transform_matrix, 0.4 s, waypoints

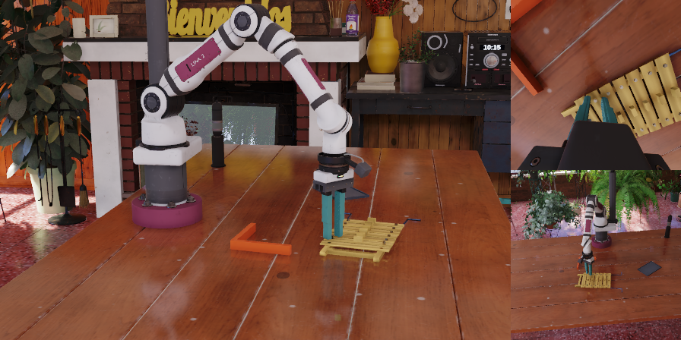R 415 -127 28, 0 0 -100, 68 73 0, 20. Camera 556 -1611 514, -20 95 -23, 98 20 -1
matrix: -0.734 0.679 -0.002 0.415 0.679 0.734 0.001 -0.127 0.003 -0.001 -1.000 0.028; gripper: 0.020

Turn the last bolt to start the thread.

matrix: -0.734 0.680 -0.002 0.415 0.680 0.734 0.001 -0.127 0.002 0.000 -1.000 0.028; gripper: 0.013
